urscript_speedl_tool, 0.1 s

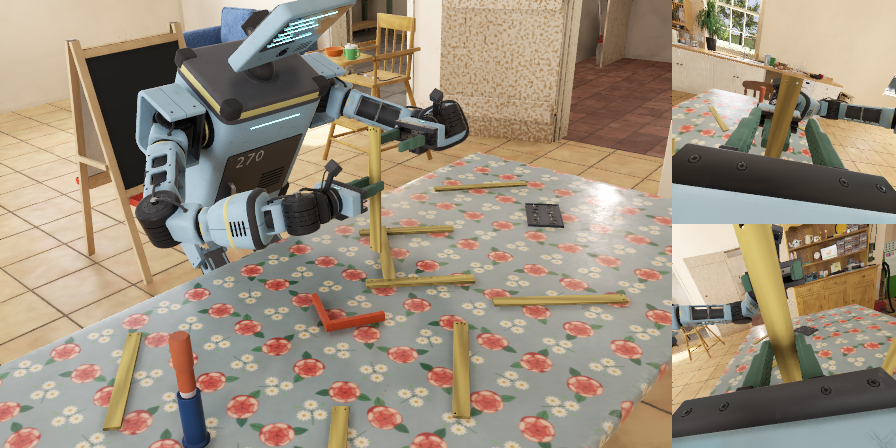R 57 541 1342, 71 0 70, 70 0 -71, 30. L 103 463 1386, -71 -1 -70, -70 0 71, 58. Base. Camera 810, -2 43 90, 100 4 0

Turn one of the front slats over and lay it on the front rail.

speedl(in_tool([0.000, 0.000, 0.000, 0.00, 0.00, 0.00]), a=5) # right
rq_move(255) # right
speedl(in_tool([0.000, 0.002, 0.022, 0.00, 0.00, 0.00]), a=5) # left
rq_move(121) # left
set_base([0.000, 0.000, 0.00])
